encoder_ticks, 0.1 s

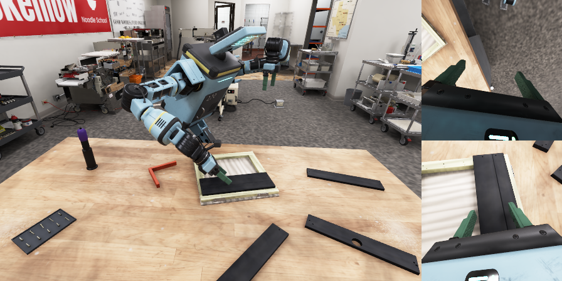R joints 72 93 -66 98 -48 31 -75, 491 -506 54, 59 40 -70, 69 -70 18, 71. L joints 132 17 -70 101 -74 110 -92, 430 41 306, 0 0 -100, 0 100 0, 110. Torso joints 354. Base. Camera 831 -1126 594, -49 73 -47, 83 56 1
2865,3111,1300,3162,1505,2397,1198,71,3550,2247,1252,3193,1203,3305,1000,110,354,0,0,2048

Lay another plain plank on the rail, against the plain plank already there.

2871,3125,1318,3176,1487,2413,1228,71,3550,2247,1252,3193,1204,3305,1001,110,354,0,0,2048
